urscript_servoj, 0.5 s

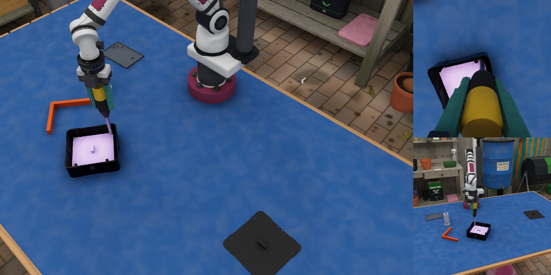R joints 11 26 103 -14 58 -63, 393 -71 153, 3 2 -100, -57 82 0, 36. Camera 776 697 961, -47 -44 -77, -68 73 0
servoj([0.1946, 0.4456, 1.8034, -0.2385, 1.0145, -1.0932])
rq_move(141)

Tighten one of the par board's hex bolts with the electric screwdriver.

servoj([0.1947, 0.4510, 1.8097, -0.2333, 0.9993, -1.0907])
rq_move(173)
